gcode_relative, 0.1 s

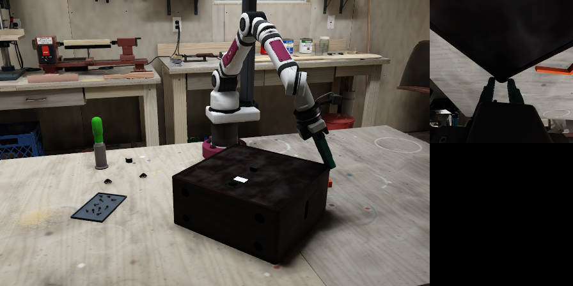R 479 155 149, 3 45 -89, -100 9 1, 23. Camera 1333 -389 553, -91 24 -34, 26 97 0

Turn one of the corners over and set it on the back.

G91 G1 X0.1 Y-0.5 Z0.6 A0.0 B0.0 C0.0 S0.1
